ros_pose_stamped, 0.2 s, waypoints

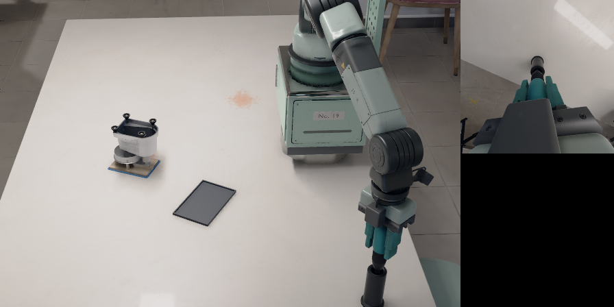R -40 582 159, 0 0 -100, 65 -76 0, 35. Camera 282 1589 1091, -3 -82 -57, -100 4 -1
pose: {position: {x: -0.0400, y: 0.5819, z: 0.1586}, orientation: {x: -0.939, y: -0.344, z: 0.001, w: 0.002}}
gripper: {position: 0.0346}

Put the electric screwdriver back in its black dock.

pose: {position: {x: -0.0394, y: 0.5811, z: 0.1549}, orientation: {x: -0.939, y: -0.344, z: -0.001, w: 0.002}}
gripper: {position: 0.0000}
